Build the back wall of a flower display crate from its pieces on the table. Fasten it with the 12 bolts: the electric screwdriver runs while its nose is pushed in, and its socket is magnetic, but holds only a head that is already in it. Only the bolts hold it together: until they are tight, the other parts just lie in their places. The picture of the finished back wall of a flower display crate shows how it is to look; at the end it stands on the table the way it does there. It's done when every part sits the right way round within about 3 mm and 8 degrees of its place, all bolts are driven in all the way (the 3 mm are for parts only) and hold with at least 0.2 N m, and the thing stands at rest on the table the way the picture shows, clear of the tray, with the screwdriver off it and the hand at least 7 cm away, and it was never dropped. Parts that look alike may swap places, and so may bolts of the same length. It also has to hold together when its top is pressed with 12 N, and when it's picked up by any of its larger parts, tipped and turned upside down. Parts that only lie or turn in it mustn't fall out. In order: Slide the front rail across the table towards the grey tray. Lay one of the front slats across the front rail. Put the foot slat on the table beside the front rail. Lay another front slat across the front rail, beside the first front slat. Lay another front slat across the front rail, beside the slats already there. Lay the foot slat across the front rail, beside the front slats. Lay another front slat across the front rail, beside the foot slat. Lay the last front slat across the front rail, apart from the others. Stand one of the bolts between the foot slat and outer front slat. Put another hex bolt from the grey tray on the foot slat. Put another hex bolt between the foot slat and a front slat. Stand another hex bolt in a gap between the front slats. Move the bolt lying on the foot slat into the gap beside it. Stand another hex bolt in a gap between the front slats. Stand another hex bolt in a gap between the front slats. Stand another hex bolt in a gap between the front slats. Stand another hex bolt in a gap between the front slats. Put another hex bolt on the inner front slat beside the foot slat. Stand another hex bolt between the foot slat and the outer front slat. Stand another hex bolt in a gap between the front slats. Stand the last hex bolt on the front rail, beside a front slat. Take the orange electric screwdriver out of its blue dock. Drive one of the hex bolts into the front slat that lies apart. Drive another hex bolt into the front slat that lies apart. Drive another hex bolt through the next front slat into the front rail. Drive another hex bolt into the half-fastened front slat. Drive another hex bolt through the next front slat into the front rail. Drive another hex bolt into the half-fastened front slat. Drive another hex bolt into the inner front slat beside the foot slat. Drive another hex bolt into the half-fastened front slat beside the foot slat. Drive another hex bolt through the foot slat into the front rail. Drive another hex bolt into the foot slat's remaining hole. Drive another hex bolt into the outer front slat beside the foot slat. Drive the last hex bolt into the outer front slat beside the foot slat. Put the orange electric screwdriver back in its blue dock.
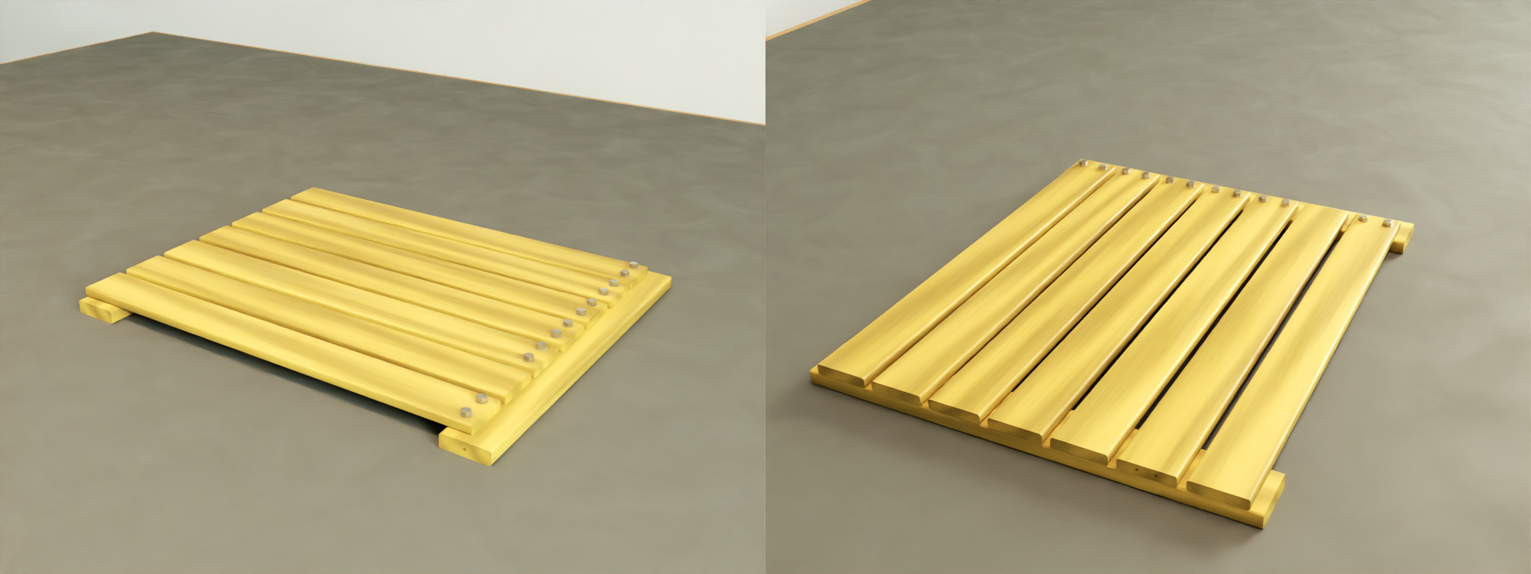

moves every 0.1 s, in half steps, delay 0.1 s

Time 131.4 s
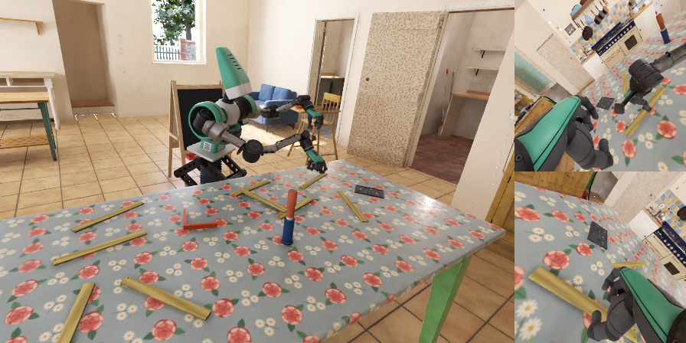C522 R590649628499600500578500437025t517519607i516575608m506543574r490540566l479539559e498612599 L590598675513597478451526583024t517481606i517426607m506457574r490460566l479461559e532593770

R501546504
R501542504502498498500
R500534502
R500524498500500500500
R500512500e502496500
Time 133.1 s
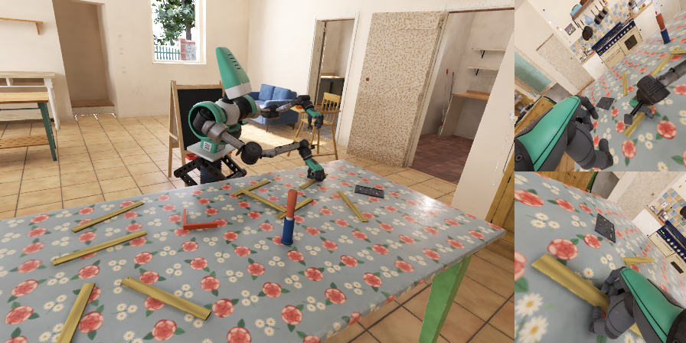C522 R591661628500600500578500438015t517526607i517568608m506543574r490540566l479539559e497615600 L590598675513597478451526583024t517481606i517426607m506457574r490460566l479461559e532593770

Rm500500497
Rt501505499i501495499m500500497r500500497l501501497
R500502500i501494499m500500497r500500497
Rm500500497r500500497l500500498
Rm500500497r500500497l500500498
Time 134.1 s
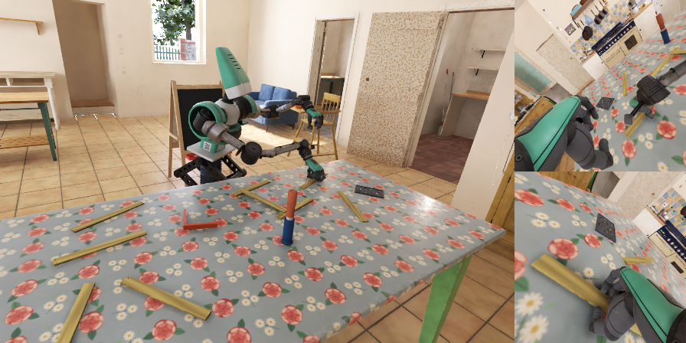C522 R590661628500600500578500438015t517526606i518567607m506544566r490541558l479541553e497615600 L590598675513597478451526583024t517481606i517426607m506457574r490460566l479461559e532593770

R498484500t500505498r499501499
R498468498m500501499
R494454493500496500500r500501499e502482479
R489448486500490500500i501493498
R477442476500484500500r500501499
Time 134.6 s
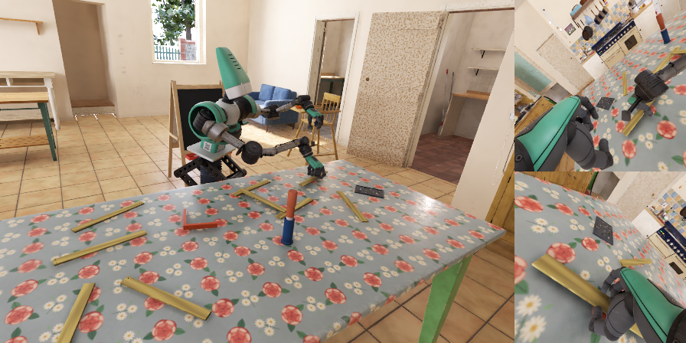C522 R590656628500600500579500438015t518526606i518567608m506545563r490542557l478542551e497614598 L590598675513597478451526583024t517481606i517426607m506457574r490460566l479461559e532593770

R466438466500476500500
R458438454500468502500
R450438447500464502500
R446438446502462502500
R446438446502460502500e445482424
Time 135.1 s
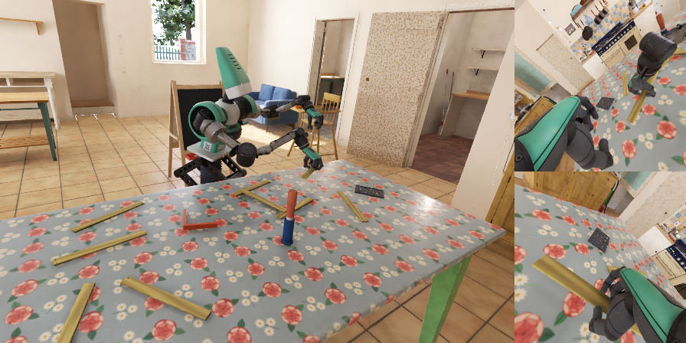C522 R581640618500600500591500459015t518526606i518567608m506545563r490543556l478542551e489612581 L590598675513597478451526583024t517481606i517426607m506457574r490460566l479461559e532593770

R448440446500460500500
R448442446500460500500
R448444448500460502500
R448442448500460502500
R448442448502460502500
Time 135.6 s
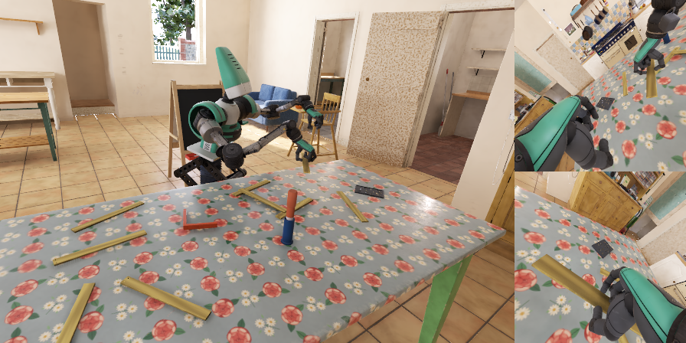C522 R567624604500600500600500494015t518526606i518567608m506545563r490543556l478542551e475607563 L590598675513597478451526583024t517481606i517426607m506457574r490460566l479461559e532593770

R446442446502460502500
R446440446500460502500
R446438446500460500500
R448438448502460500500
R450440447502462502500
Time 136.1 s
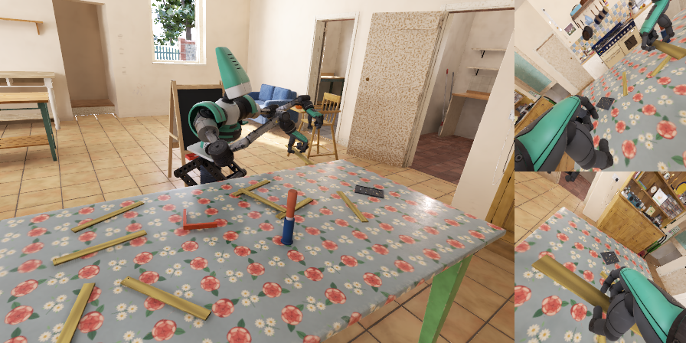C522 R553608590500600500595500530015t518526606i518567608m506545563r490543556l478542551e462601554 L590598675513597478451526583024t517481606i517426607m506457574r490460566l479461559e532593770

R455448452500466502500
R461456461500470502500t500504499
R472468473500480502500
R482480483500488500500
R492492491500494500500
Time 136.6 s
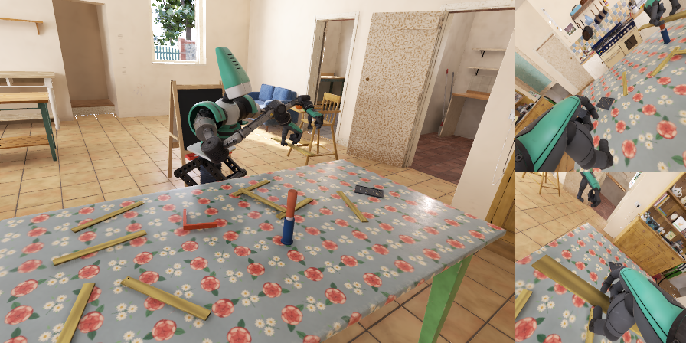C522 R542596579499600501583500556015t517526607i518567608m506545563r490543556l478542551e457597551 L590598675513597478451526583024t517481606i517426607m506457574r490460566l479461559e532593770

R497496496500498502500i500494497
R500498500
Ri501494497
hold
Rt500505498
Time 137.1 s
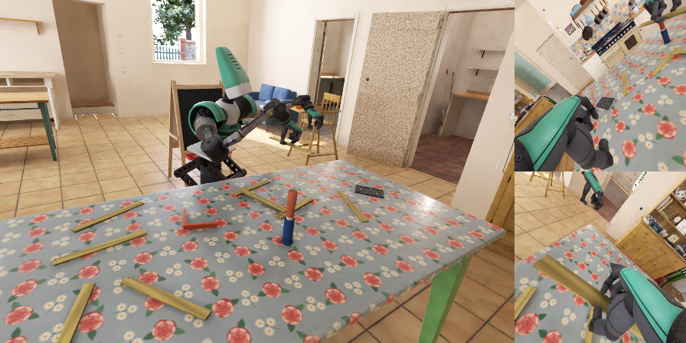C522 R541595578499600501581500558015t518526607i517567608m506545563r490543556l478542551e457596551 L590598675513597478451526583024t517481606i517426607m506457574r490460566l479461559e532593770

hold
hold
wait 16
B499497494
B496491479
B492483462
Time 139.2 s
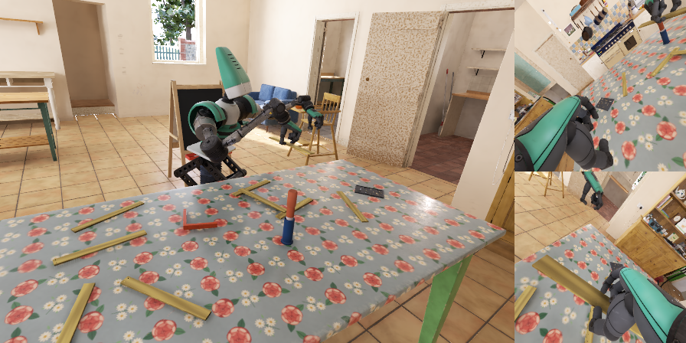C522 R540595577499600501582501558015t518526607i518567608m506545563r490543556l478542551e456596550 L590599674513597478451526583024t517481606i517426607m506457574r490460566l479461559e532593769

R492498493502500498500 B489478452
R492498493 B489479453
B492485465
B497492482
B498493484
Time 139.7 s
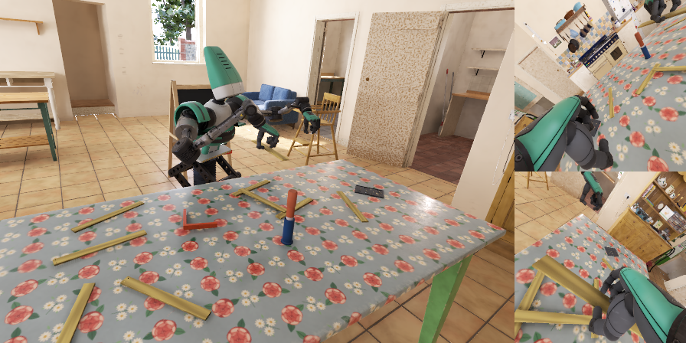C522 R513595555500600502590499544015t518526607i518567608m506545563r490543556l478542551e428596543 L578598643510597476465526590024t517481606i517426607m506457574r490460566l479461559e536593749

B496487472
B494480458
B493477453
B493479457
B496486472
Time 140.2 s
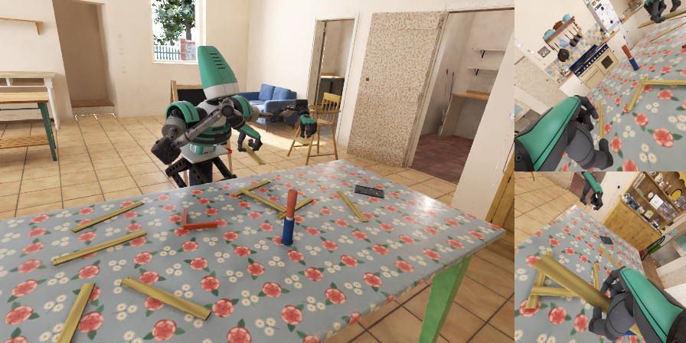C522 R495595542500600501594500534015t518526607i518567608m506545563r490543556l478542551e407596539 L568598622507597475475526593024t517481606i517426607m506457574r490460566l479461559e538593731

hold
hold
hold
hold
hold
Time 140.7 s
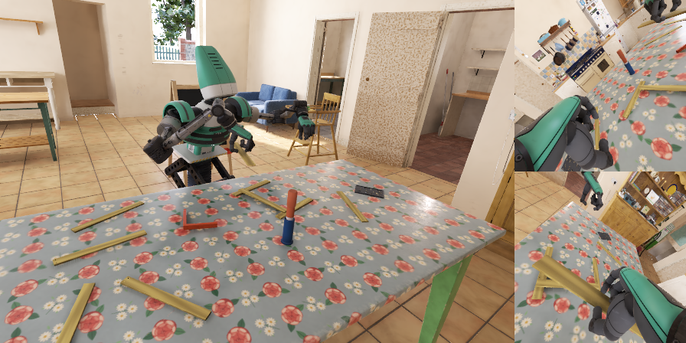C522 R486595538500600501596500530015t518526607i518567608m506545563r490543556l478542551e398596538 L564599614505597475479526594024t517481606i517426607m506457574r490460566l479461559e538593723

hold
hold
hold
hold
hold
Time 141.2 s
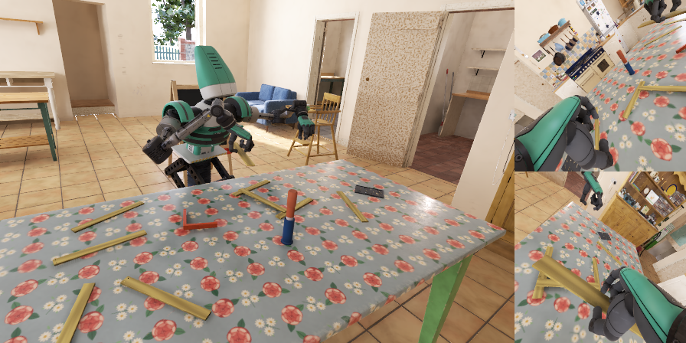C522 R486595537500600501596500529015t518526607i518567608m506545563r490543556l478542551e398596538 L564598614506597475479526594024t517481606i517426607m506457574r490460566l479461559e538593723

hold
hold
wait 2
R500498502
R506498507500504498500
R513498514501508496500
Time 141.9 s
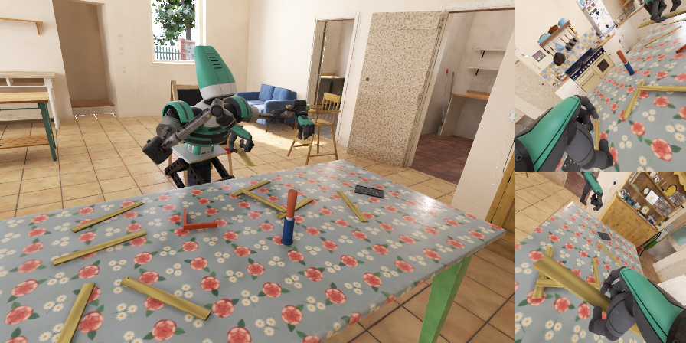C522 R486595537500600501596500529015t518526607i518567608m506545563r490543556l478542551e398596538 L563598614506597475479526594024t517481606i517426607m506457574r490460566l479461559e538593723

R523498524501512494500
R534498534502518491500
R546498542502524489500
R553498548501528487500
R554496552503530485500
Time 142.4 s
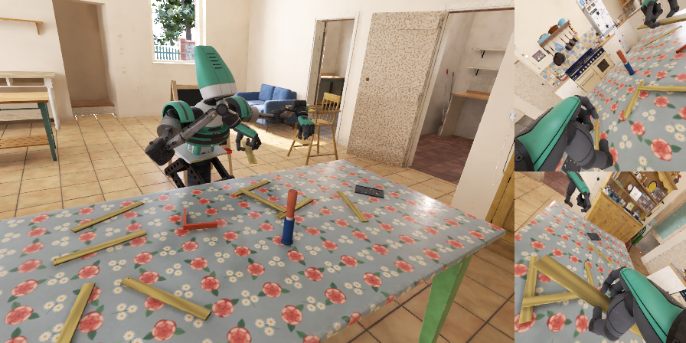C522 R495594546507600502599493513015t518526607i518567608m506545563r490543556l478542551e400598539 L563598614506597475479526594024t517481606i517426607m506457574r490460566l479461559e538593723

R553496556503532483500
R555498558503532483500
R557498556503532485500
R557498556503530485500
R554498554503530485500
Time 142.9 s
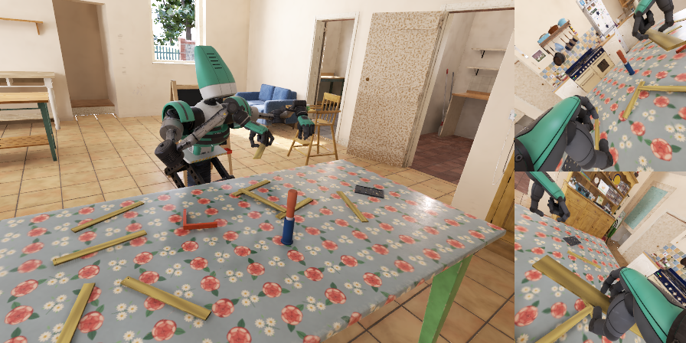C522 R511594560521598500596479484015t518526607i518567608m506545563r490543556l478542551e410600540 L563598614506597475479526594024t517481606i517426607m506457574r490460566l479461559e538593723

R544498546501526487500
R536498537500520490500
R526500525500514492500
R515500515501510496500
R506500507
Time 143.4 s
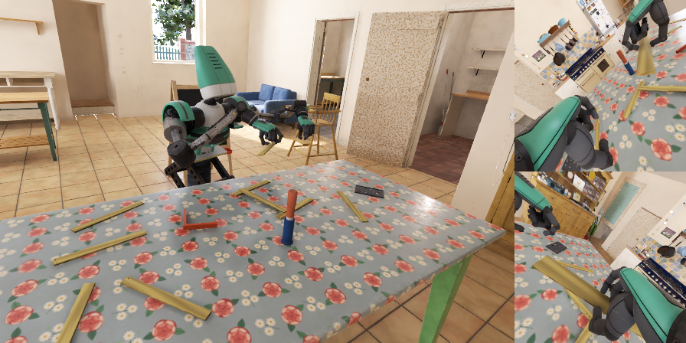C522 R521594570530595497589471465015t518526607i518566608m506545563r490543556l478542551e422601544 L564598614506597475479526594024t517481606i517426607m506457574r490460566l479461559e538593723

hold
hold
R500498500
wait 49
R498502500500498500500
R498508498498494502500
R498518498499488504500
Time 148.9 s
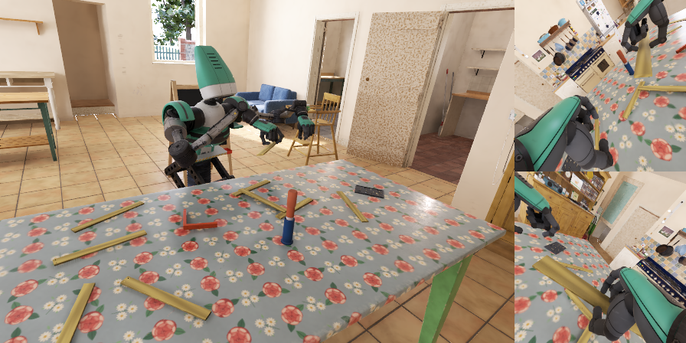C522 R522594571530595497589471465015t518526607i518566608m506545563r490543556l478542551e423601544 L563598614506597475479526594024t517481606i517426607m506457574r490460566l479461559e538593723

R497530496499482506500
R497538495498474509500e476508495
R497544495496468511500
R497548495497466513500
R497548496497466513500
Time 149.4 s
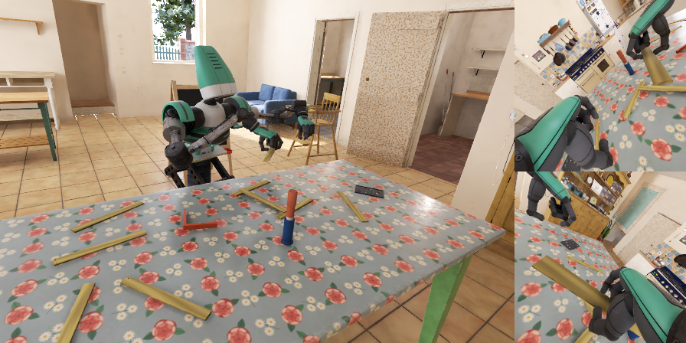C522 R521602570524597500596477483015t518526607i518566608m506545563r490543556l478542551e419603543 L563598614506597475479526594024t517481606i517426607m506457574r490460566l479461559e538593723

R497548496497466513500
R497552496497466513500
R499552496497466513500
R499550494497464513500
R499548494495464513500
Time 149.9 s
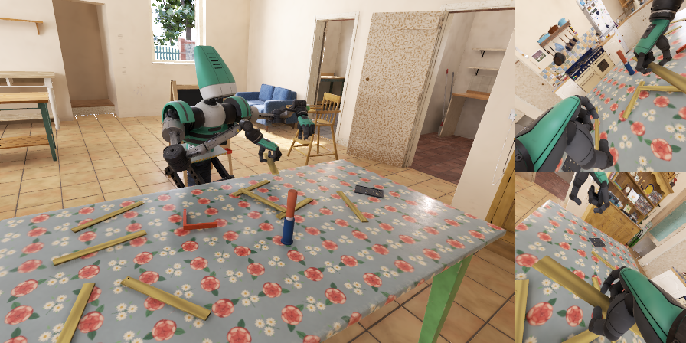C522 R520616569511599502598489515015t518526607i518566608m506545563r490543556l478542551e417606544 L563598614506597475479526594024t517481606i517426607m506457574r490460566l479461559e538593723

R497548495495466513500
R497548495497466513500
R497552495497466513500
R497552495496466511500
R497550495494466511500
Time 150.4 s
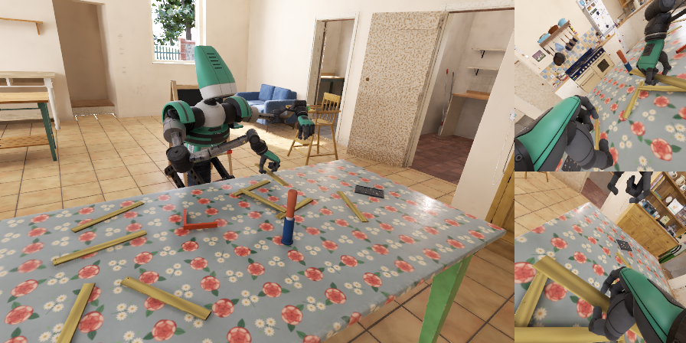C522 R519630567498600500589502547015t518526607i518566608m506545563r490543556l478542551e421608546 L563598614506597475479526594024t517481606i517426607m506457574r490460566l479461559e538593723

R499550494495466513500
R499552496497468513500
R498552498496472511500
R498550498496478509500
R498544498497486505500
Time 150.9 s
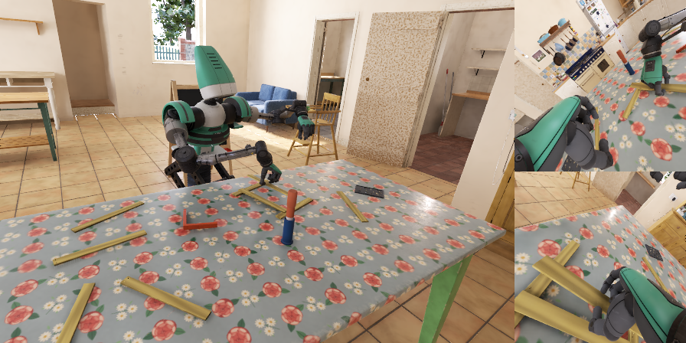C522 R518644566488599494570513570015t518526607i518566608m506545563r490543556l478542551e427610549 L564598614506597475479526594024t517481606i517426607m506457574r490460566l479461559e538593723

R498538498498492502500e503506504
R498526500
R498516500
R498508500
hold
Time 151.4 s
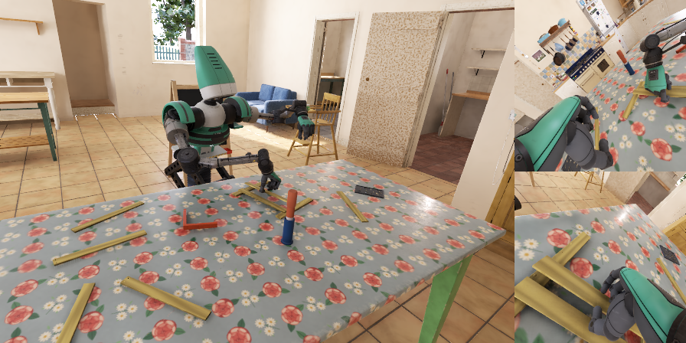C522 R517653565486599492564516575015t518526607i518566608m506545563r490543556l478542551e429611550 L563598614506597475479526594024t517481606i517426607m506457574r490460566l479461559e538593723

hold
hold
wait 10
Rt500505497
hold
hold
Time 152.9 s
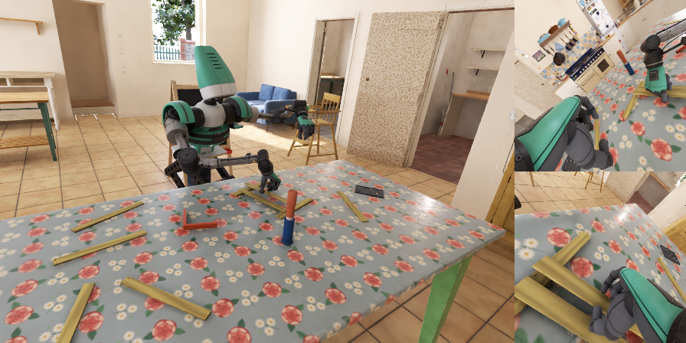C522 R517654565486599492564516575015t518526607i518567608m506545563r490543556l478542551e429612551 L563598614506597475479526594024t517481606i517426607m506457574r490460566l479461559e538593723

hold
hold
hold
hold
hold
hold
hold
hold
Rt500504498
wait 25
Rt499504498
hold
hold
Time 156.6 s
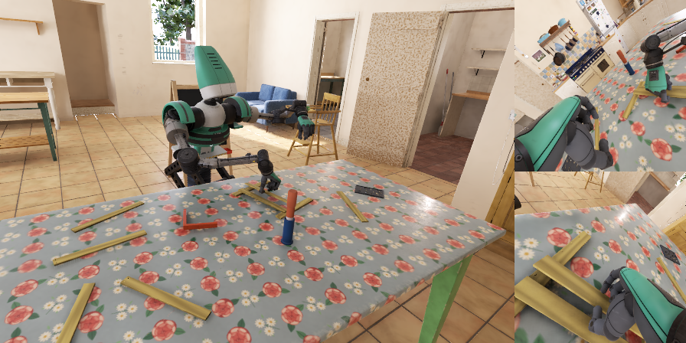C522 R517654565486599492564516575015t518526607i518567608m506545563r490543556l478542551e429612551 L563598614506597475479526594024t517481606i517426607m506457574r490460566l479461559e538593723

hold
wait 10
R498504500
R496508499
R496514499
R495516497498500502500
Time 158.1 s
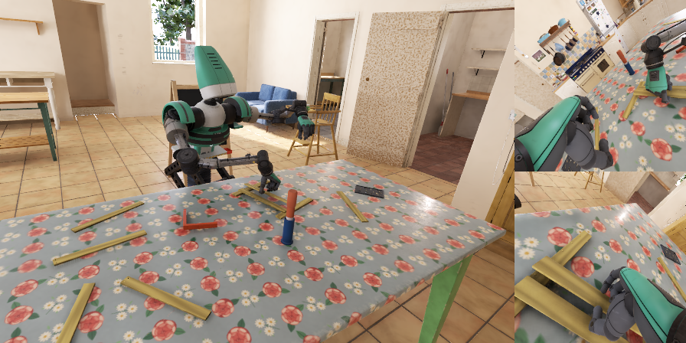C522 R517655565486599492564516575015t517526607i518567608m506545563r490543556l478542551e428612551 L563598614506597475479526594024t517481606i517426607m506457574r490460566l479461559e538593723

R498514498
R498510500
R498508500
R500506500
R500502500
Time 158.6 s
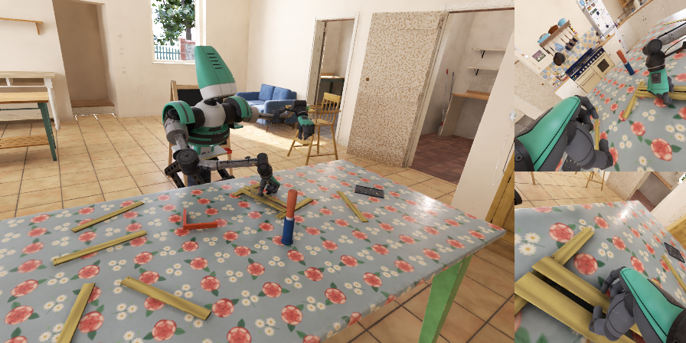C522 R516658565485598491564517575015t517526607i518567608m506545563r490543556l478542551e428613551 L563598614506597475479526594024t517481606i517426607m506457574r490460566l479461559e538593723

Rt500504498
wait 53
Rt501504498
hold
hold
hold
hold
R500496500t500504498
R500494500
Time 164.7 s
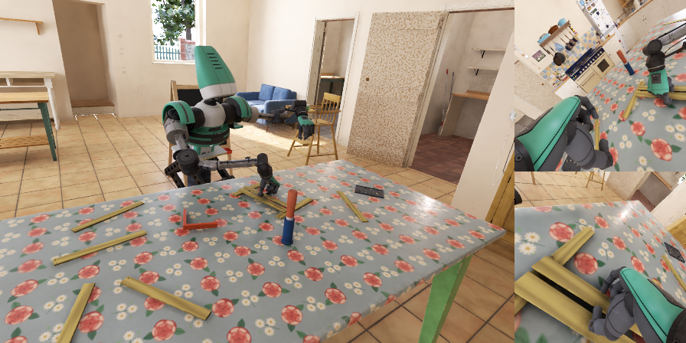C522 R516658565485598491564517575015t518526607i518567607m506545563r490543556l478542551e428613551 L563598614506597475479526594024t517481606i517426607m506457574r490460566l479461559e538593723

R500494498500502498500t500505498
R499498496500504498500
R500502498
R500502500
R500502500
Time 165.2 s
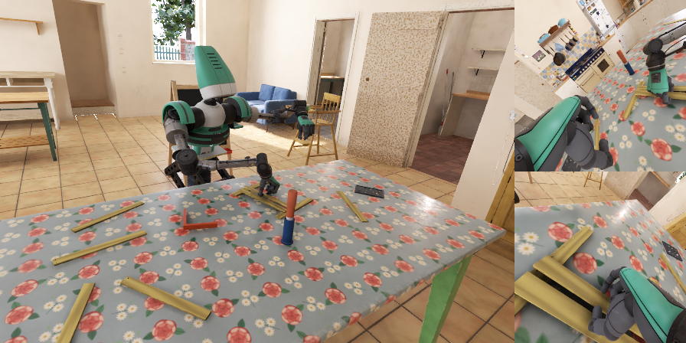C522 R516658564485599491565516574015t518526607i518567607m506545563r490543556l478542551e427613551 L563598614506597475479526594024t517481606i517426607m506457574r490460566l479461559e538593723

hold
hold
hold
hold
hold
hold
hold
hold
Rt499504498
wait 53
R498496500
hold
R500496502500498500500t499504498
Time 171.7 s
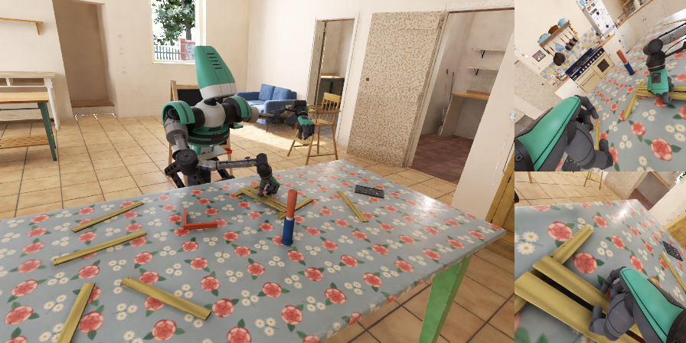C522 R516658564485598491565516574015t518526607i518567607m506545563r490543556l478542551e427613551 L563598614506597475479526594024t517481606i517426607m506457574r490460566l479461559e538593723

R502500502500496500500
R500502502
R500504500
hold
R500502500
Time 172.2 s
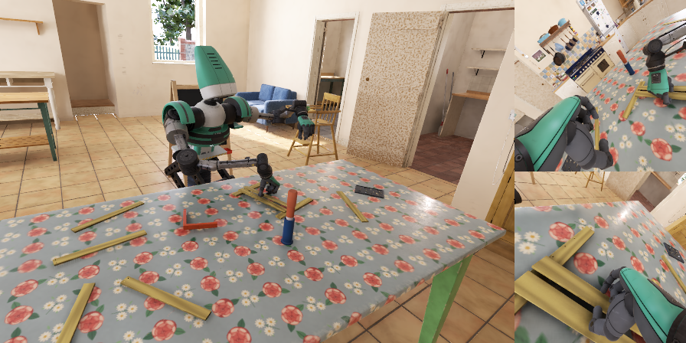C522 R517658565485599491564516575015t518526607i518567607m506545563r490543556l478542551e428613551 L563598614506597475479526594024t517481606i517426607m506457574r490460566l479461559e538593723

hold
hold
R498502500
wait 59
R500498500
R500494500i501494498
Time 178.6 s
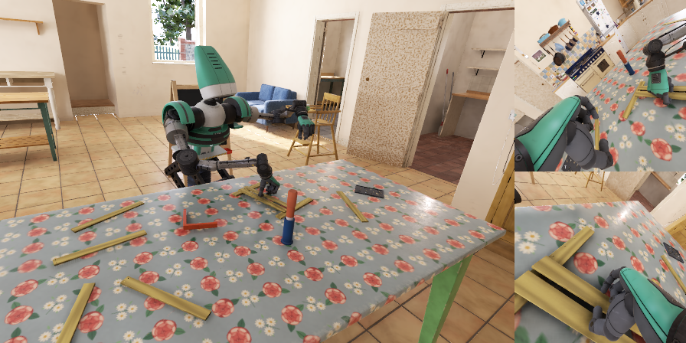C522 R516658565486599491564516575015t517526607i518567607m506545563r490543556l478542551e428613551 L563598614506597475479526594024t517481606i517426607m506457574r490460566l479461559e538593723

R498494500500502500500
R498496500500504500500
R500502500
hold
R500504500
